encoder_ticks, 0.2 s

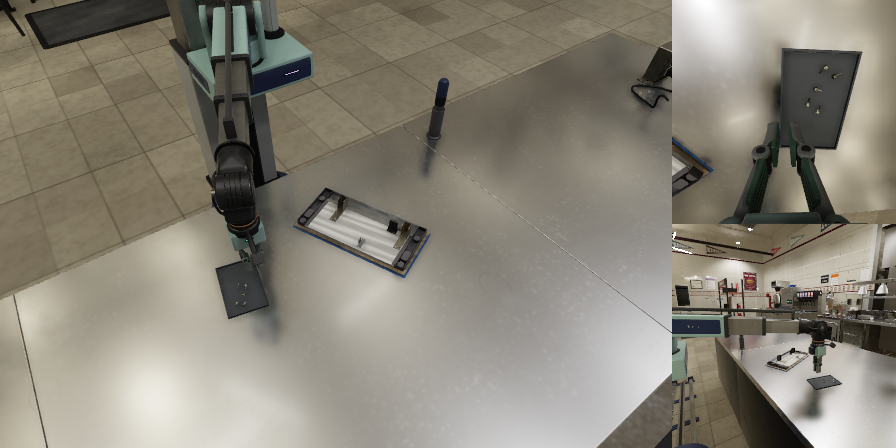R joints 24 88 138 138 1 -87 -17, 727 -297 817, 2 0 -100, -12 -99 0, 11. Torso joints 580. Base. Camera 1359 -471 1647, -56 36 -74, 55 84 -1
2320,3050,138,138,2058,1055,1857,11,580,0,0,2048

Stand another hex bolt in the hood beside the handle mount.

2351,3033,141,141,2048,1065,2004,11,580,0,0,2048
